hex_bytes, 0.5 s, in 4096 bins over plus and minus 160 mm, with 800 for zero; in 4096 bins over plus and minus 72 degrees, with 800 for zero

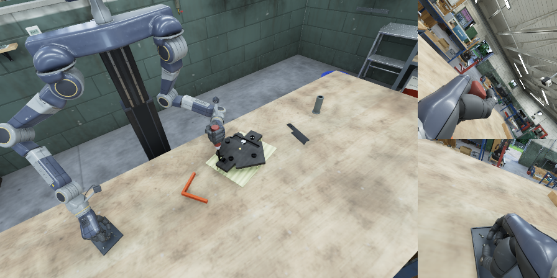R -520 813 345, 29 95 9, 34 -2 -94, 4, tips 18 33 106, 18 61 108, 6 43 74, -10 40 66, -22 39 59. L -86 569 617, -69 -12 -71, -72 9 68, 0, tips 36 -63 102, 20 -35 72, 5 -33 71, -9 -30 66, -22 -30 63. Base. Camera 829, -8 68 73, 99 12 0

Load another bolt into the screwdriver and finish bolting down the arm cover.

7FC7FE815800800800F51800800800800800800800800800800800800800800800800800800800800800FE9800800800800800800800800800800800800800800800800800800
